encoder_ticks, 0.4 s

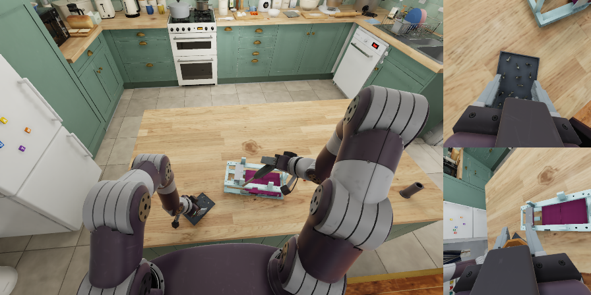R joints 30 26 14 132 -69 -48 56, 444 -230 325, 65 42 -63, -1 -83 -56, 35. L joints -7 51 59 74 -36 -32 -5, 413 74 32, 33 -36 -87, -74 -68 0, 66. Torso joints 822. Base. Camera 20 -8 934, 64 -6 -76, -9 -100 0
2387,2339,2206,3549,1259,1506,2690,35,1968,2623,2724,2885,1633,1680,1996,66,822,0,0,2048

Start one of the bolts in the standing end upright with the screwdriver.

2388,2339,2205,3550,1256,1506,2694,26,1956,2586,2695,2913,1473,1811,1846,66,822,0,0,2048
